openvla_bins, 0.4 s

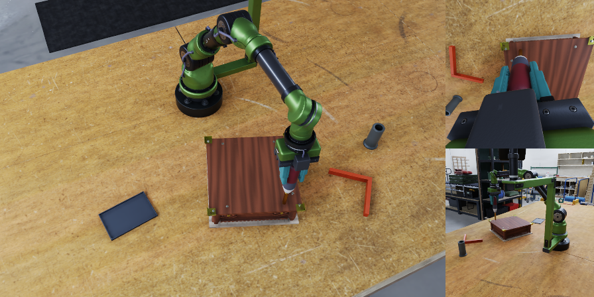R 173 69 1010, 1 66 75, -98 14 -11, 33. Camera 1097, 1 -58 -81

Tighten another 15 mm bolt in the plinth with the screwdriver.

128 128 128 128 128 128 67
